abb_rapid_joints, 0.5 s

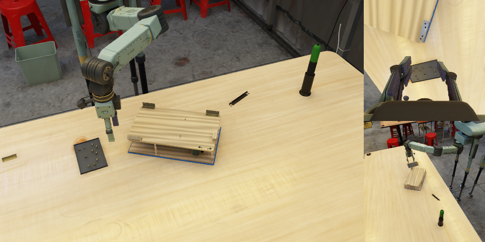R joints -27 109 94 75 70 93 56, 808 -117 887, -3 0 -100, 97 -23 -3, 61. Torso joints 577. Base. Camera 1696 -155 1713, -70 23 -68, 33 94 -3
MoveAbsJ [-27.2,109.1,93.7,74.7,69.6,92.5,55.8], vmax, fine, tool0;
g_MoveTo 60.7;
Set_torso [577.2];
Set_base [0.0,0.0,0.0];

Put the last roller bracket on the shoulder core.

MoveAbsJ [-14.9,109.9,98.1,73.9,65.4,89.8,11.3], vmax, fine, tool0;
Set_base [0.0,0.3,0.0];
